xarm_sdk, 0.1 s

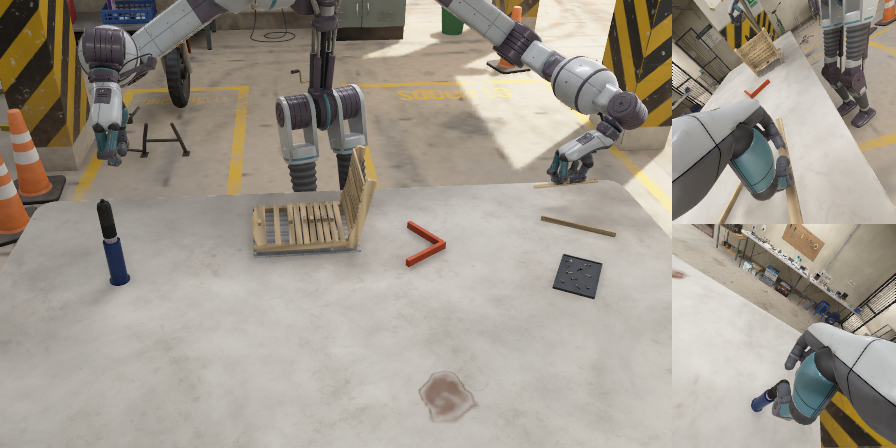R 342 -682 298, 5 0 -100, 91 -41 4, 14, tips 24 34 133, 26 83 135, 9 54 93. L 549 476 61, -2 -5 -100, 14 99 -5, 5, tips 24 -39 133, 27 -73 135, 9 -56 79. Base. Camera 1711 -815 966, -75 37 -54, 44 90 0
right.set_servo_cartesian([341.8, -682.0, 298.4, 177.5, -0.9, 65.6])
right.set_gripper_position(103)
right.move_thumb(24.2, 33.7, 133.1)
right.move_index(25.6, 82.6, 135.0)
right.move_middle(8.5, 54.3, 92.7)
left.set_servo_cartesian([548.9, 476.0, 61.2, -177.2, -0.6, 171.6])
left.set_gripper_position(34)
left.move_thumb(24.1, -39.2, 132.9)
left.move_index(26.8, -72.8, 135.2)
left.move_middle(8.8, -55.9, 78.7)
base.move(0.0, 0.0, 0.0)

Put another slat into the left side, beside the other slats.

right.set_servo_cartesian([341.5, -682.1, 298.2, 177.5, -0.9, 65.6])
right.set_gripper_position(104)
right.move_thumb(24.1, 33.3, 133.2)
right.move_index(25.1, 83.2, 135.7)
right.move_middle(8.5, 54.0, 92.3)
left.set_servo_cartesian([542.6, 458.5, 110.3, -177.2, -0.7, 175.2])
left.set_gripper_position(0)
left.move_thumb(24.8, -44.3, 131.0)
left.move_index(27.8, -68.6, 133.5)
left.move_middle(8.8, -55.5, 78.2)
base.move(-0.2, -0.2, 0.0)
